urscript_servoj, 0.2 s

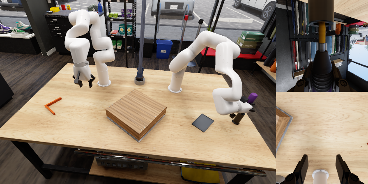R joints 27 -32 -26 145 -15 65 11, 382 -340 218, 1 0 -100, 1 -100 0, 60. L joints -54 30 35 115 -87 99 -38, 395 733 187, -50 84 -20, -86 -51 0, 35. Camera 1147 87 807, -78 -7 -63, -11 99 3
servoj([0.4767, -0.5670, -0.4494, 2.5393, -0.2588, 1.1305, 0.1944]) # right
rq_move(83) # right
servoj([-0.9480, 0.5178, 0.6136, 2.0110, -1.5167, 1.7200, -0.6598]) # left
rq_move(153) # left

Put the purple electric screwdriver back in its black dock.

servoj([-0.9248, 0.5789, 0.5886, 2.0002, -1.5357, 1.7231, -0.6120]) # left
rq_move(254) # left
